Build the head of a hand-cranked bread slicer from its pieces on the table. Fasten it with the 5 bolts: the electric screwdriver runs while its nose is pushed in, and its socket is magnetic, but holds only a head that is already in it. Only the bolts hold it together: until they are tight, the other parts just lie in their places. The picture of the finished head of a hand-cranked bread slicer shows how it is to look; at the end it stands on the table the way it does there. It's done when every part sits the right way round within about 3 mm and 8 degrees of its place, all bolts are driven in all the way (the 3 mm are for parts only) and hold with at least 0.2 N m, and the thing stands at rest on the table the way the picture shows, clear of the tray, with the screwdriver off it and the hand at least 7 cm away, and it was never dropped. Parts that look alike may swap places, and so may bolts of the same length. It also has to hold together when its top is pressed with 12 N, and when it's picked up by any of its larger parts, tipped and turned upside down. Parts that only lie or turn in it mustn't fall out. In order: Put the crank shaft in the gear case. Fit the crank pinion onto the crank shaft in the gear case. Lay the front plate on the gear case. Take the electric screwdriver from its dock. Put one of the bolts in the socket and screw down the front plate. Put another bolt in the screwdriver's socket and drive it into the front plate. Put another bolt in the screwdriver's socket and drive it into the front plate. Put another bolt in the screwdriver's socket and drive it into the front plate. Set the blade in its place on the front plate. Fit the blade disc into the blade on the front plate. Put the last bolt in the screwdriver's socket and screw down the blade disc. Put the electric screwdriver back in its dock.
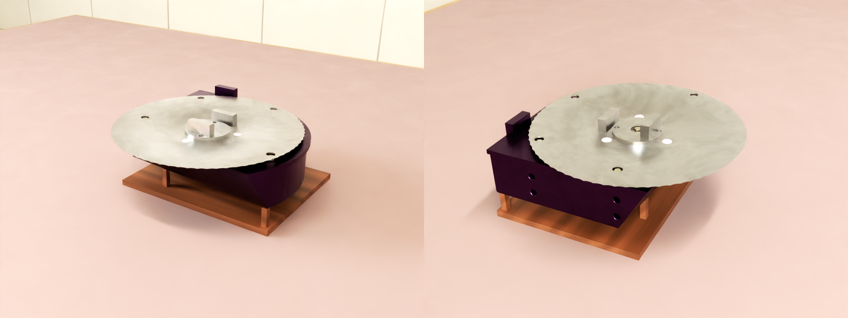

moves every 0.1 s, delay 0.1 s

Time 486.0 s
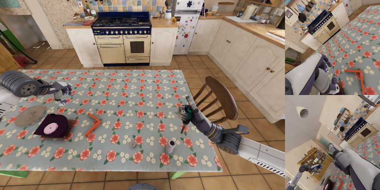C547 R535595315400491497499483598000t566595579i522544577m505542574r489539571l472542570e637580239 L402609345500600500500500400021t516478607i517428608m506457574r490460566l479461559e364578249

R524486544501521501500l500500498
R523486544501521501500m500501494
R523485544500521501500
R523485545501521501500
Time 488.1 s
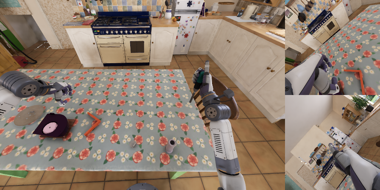C547 R559580365426485565567481572000t566595579i522544577m505542574r489538571l472542570e581634246 L402610345500600500500500400021t516478607i517428608m506457574r490460566l479461559e364578249

R500529500e500532501 L499530500e500531500
R500531500e501535502 L500532499e499532500
R500529499e502536504 L500529499e498531501
R500526499499500500500e503536505 L500526499e497528501
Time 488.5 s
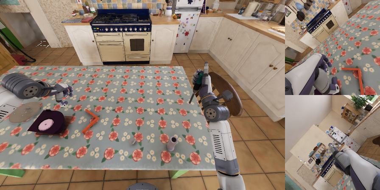C547 R559582365426485565567481572000t566595579i522544577m505542574r489538571l472542570e581635245 L402613345500600499500499400021t516478607i517428608m506457574r490460566l479461559e364581249

R500520499e503532506 L500520500e496522502
R500512500e503525507 L500512500e496513502
R500504500
hold
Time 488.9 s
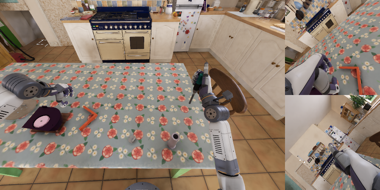C547 R559581365426485565567482572000t566595579i522544577m505542574r489538571l472542570e581635245 L402611345500600500500500400021t516478607i517428608m506457574r490460566l479461559e364580249

hold
hold
hold
hold
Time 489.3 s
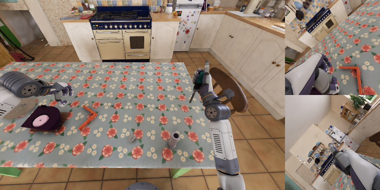C547 R559580365426485565567482572000t566595579i522544577m505542574r489538571l472542570e581635246 L402610345500600500500500400021t516478607i517428608m506457574r490460566l479461559e364579249

hold
B500502500
B500507500
B500513500
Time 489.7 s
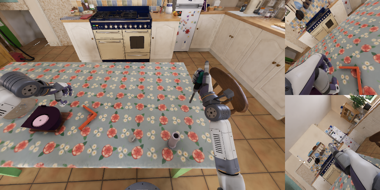C547 R559580365426485565567482572000t566595579i522544577m505542574r489538571l472542570e581635245 L402610345500600500500500400021t516478607i517428608m506457574r490460566l479461559e364579249

B500518500
B500523500
B500528499
B500534499
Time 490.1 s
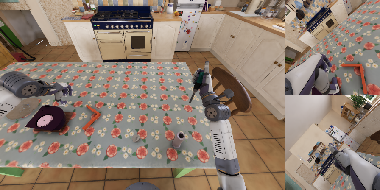C547 R559580365426485565567482572000t566595579i522544577m505542574r489538571l472542570e581634245 L402610345500600499500499400021t516478607i517428608m506457574r490460566l479461559e364579249

B500538500
B500542500
B500547499
B500551499
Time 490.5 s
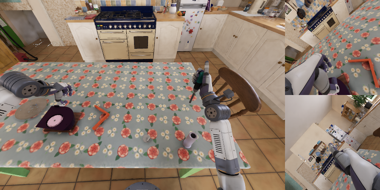C547 R559580365426485565567482572000t566595579i522544577m505542574r489538571l472542570e581634245 L402610345500600500500500400021t516478607i517428608m506457574r490460566l479461559e364579249

B500555499
B500559500
B500562499
B500565499
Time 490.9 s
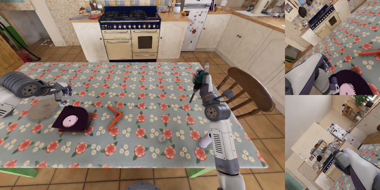C547 R559580365426485565567482572000t566595579i522544577m505542574r489538571l472542570e581635245 L402610345500600500500500400021t516478607i517428608m506457574r490460566l479461559e364579249

B500567499
B500570500
B500571499
B500572499
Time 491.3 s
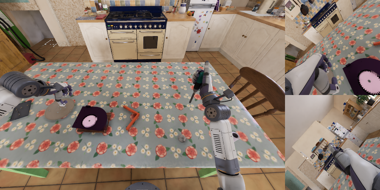C547 R559580365426485565567482572000t566595579i522544577m505542574r489538571l472542570e581635245 L402610345500600500500500400021t516478607i517428608m506457574r490460566l479461559e364579249

B500574499
B500576499
B500576499
B500575499
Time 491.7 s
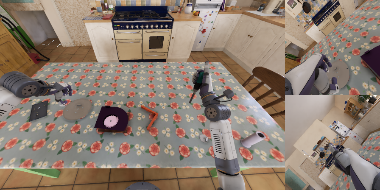C547 R559580365426485565567482572000t566595579i522544577m505542574r489538571l472542570e580635245 L402610345500600500500500400021t516478607i517428608m506457574r490460566l479461559e363579249

B499575499
B499573499
L500500499 B500572499
B500571499
